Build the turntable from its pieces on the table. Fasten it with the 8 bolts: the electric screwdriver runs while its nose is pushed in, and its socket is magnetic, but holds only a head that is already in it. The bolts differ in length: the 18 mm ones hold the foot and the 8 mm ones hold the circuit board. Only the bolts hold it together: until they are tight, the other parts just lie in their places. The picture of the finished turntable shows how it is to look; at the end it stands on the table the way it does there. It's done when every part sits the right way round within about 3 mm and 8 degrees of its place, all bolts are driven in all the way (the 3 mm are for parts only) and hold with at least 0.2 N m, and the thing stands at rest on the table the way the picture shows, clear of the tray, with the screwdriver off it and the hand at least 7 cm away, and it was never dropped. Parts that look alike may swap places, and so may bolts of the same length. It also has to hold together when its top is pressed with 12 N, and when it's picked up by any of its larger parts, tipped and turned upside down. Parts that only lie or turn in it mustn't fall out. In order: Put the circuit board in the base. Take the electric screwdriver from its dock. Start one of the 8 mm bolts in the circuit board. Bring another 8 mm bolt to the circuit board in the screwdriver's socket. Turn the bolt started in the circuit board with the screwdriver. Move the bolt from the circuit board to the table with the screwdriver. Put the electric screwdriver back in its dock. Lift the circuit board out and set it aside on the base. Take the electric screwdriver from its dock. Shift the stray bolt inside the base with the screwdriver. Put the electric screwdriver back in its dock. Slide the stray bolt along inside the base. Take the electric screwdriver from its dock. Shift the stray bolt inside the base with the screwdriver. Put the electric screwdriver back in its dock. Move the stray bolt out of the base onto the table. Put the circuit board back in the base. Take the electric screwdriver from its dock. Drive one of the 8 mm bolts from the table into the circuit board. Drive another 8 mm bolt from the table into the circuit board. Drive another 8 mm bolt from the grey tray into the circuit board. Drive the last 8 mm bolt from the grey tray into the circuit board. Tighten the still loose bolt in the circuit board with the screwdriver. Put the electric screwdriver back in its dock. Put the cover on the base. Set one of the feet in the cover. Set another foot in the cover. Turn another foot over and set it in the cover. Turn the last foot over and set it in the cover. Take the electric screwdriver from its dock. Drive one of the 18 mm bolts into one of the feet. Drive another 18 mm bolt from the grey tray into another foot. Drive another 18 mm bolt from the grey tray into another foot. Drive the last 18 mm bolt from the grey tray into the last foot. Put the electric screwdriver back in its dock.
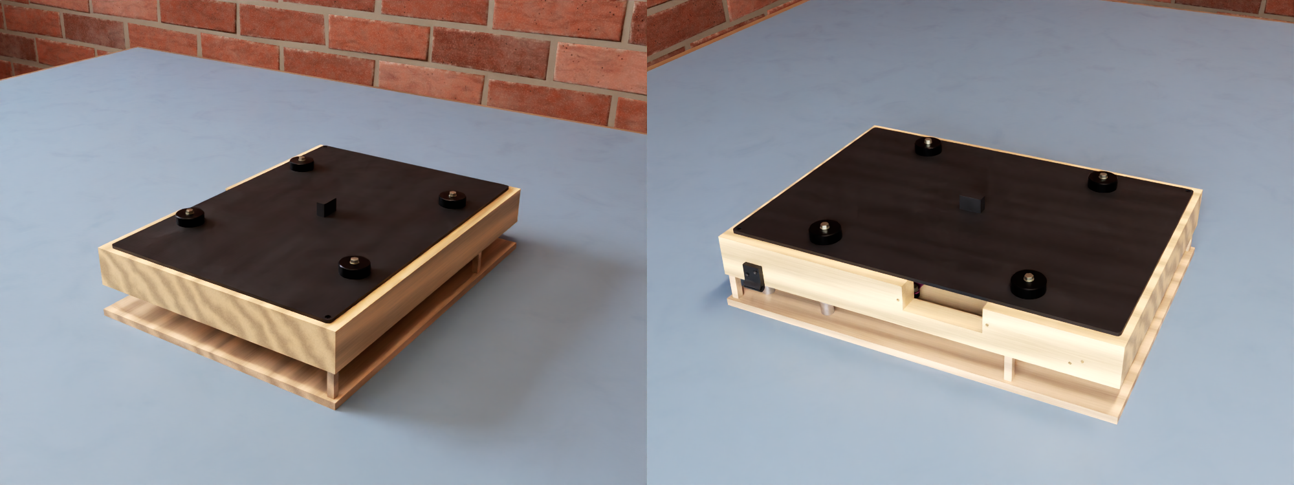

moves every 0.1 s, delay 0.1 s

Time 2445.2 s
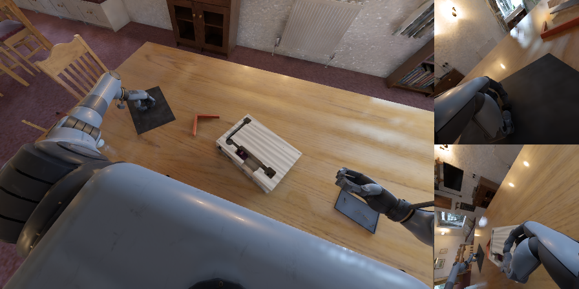C562 R595614281404494528520559579000t518540608i524550608m506544572r487541564e585595172 L402661394506600504426508433000t517465607i525441609m506456575r487460567e404585300 E521562

Lt500498501i500499500
Lt500498501
Lt500497500
Lt500497500
Lt500497500
Lt500500499i500502499
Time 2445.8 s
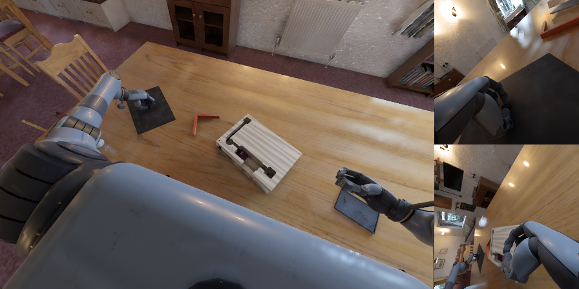C562 R595614281404494528520559579000t518540608i524550608m506544572r487541564e585595172 L402661394506600504426508433000t517461607i525440609m506456575r487460567e404585301 E521562

Lt500497498i499506497m500500498r500500498
Lt501494496i499509495m500500497r500500497
Lt501493497m500500497
Lm500500497r500500497
Lm500500497r500500497
Lm500500497r500500497
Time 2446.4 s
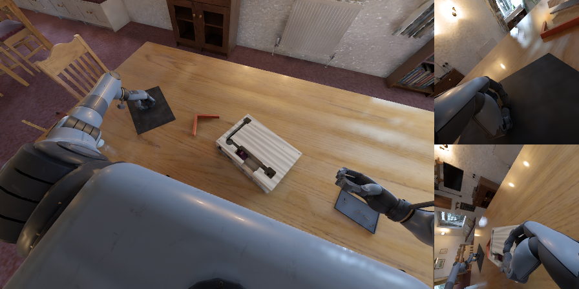C562 R595614281404494528520559579000t518540608i524550608m506544572r487541564e585595172 L402661394506600504426508433000t517461607i525442609m506456571r487460563e404585300 E521562

Lm500500497r500500497
Lm500500497r500500497
Lm500500497
Lm500500497r500499498
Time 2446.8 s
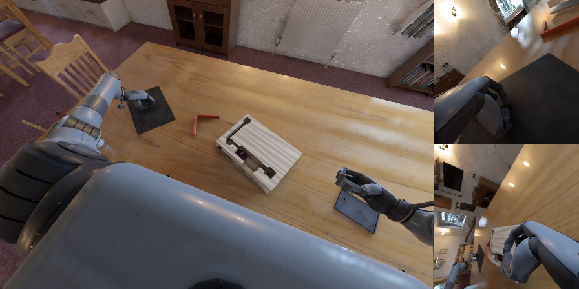C562 R595614281404494528520559579000t518540608i524550608m506544572r487541564e585595172 L402661394506600504426508433000t517461607i525442609m506456567r487460559e404585300 E521562

Lm500500497r500499498
Lm500499498
Lr500499499
hold
